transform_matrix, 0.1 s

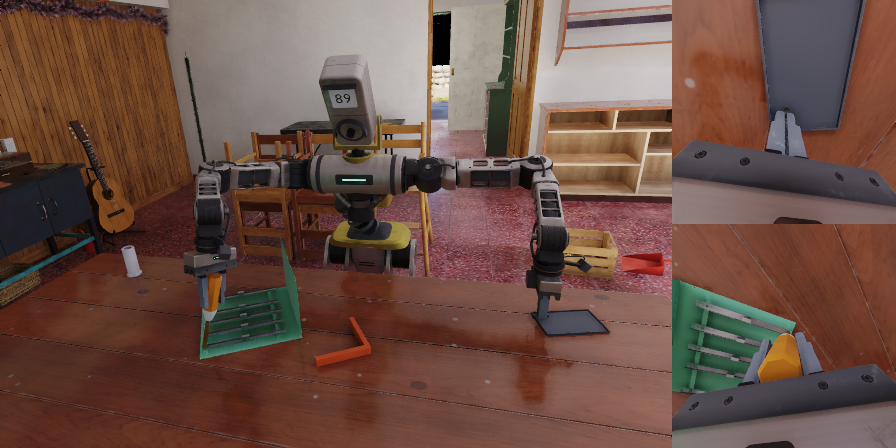R 603 -233 904, 21 -3 -98, 89 -42 20, 33. L 330 527 775, 0 0 -100, 100 0 0, 2. Base. Camera 1347 304 1417, -89 -27 -37, -26 96 -6
right matrix: 0.413 0.887 0.207 0.603 0.908 -0.417 -0.025 -0.233 0.064 0.198 -0.978 0.904; gripper: 0.033
left matrix: 0.004 1.000 -0.003 0.330 1.000 -0.004 0.000 0.527 0.000 -0.003 -1.000 0.775; gripper: 0.002
base: 0.000 0.000 0.000

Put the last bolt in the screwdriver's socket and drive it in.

right matrix: 0.409 0.878 0.250 0.597 0.912 -0.384 -0.143 -0.216 -0.029 0.287 -0.958 0.899; gripper: 0.023
left matrix: 0.004 1.000 -0.002 0.330 1.000 -0.004 0.000 0.527 0.000 -0.002 -1.000 0.775; gripper: 0.000
